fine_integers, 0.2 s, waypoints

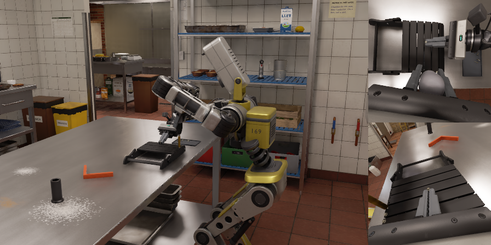R 472 -14 60, 4 88 -47, 100 -4 0, 2. L 372 -9 168, 42 -7 -90, -16 -99 0, 34. Base. Camera -442 1716 653, 40 -89 -24, -91 -41 -1
47153,-1355,6015,-15995,-15271,-9583,168,37152,-919,16792,30236,-2481,6779,3442,0,0,0

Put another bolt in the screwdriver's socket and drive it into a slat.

47160,-1352,5997,-15994,-15263,-9578,0,37147,-920,16272,30243,-2497,6823,2443,-1,-1,1
